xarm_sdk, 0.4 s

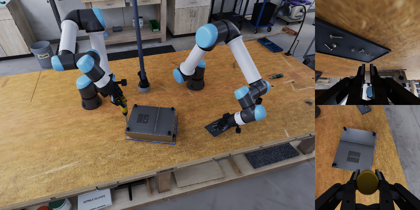R 447 -189 304, 10 47 -87, 98 -20 1, 36. L 548 362 54, -45 -50 -74, 75 -66 -1, 11. Camera 1235 -185 999, -71 17 -69, 25 97 -2
right.set_servo_cartesian([447.2, -188.8, 303.6, 179.5, -29.0, 78.8])
right.set_gripper_position(358)
left.set_servo_cartesian([547.9, 361.7, 54.2, -179.4, 42.1, 49.0])
left.set_gripper_position(109)

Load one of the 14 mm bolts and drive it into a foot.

right.set_servo_cartesian([447.1, -189.0, 304.6, 179.5, -29.0, 78.8])
right.set_gripper_position(261)
left.set_servo_cartesian([546.8, 361.1, 55.5, -179.2, 40.5, 69.1])
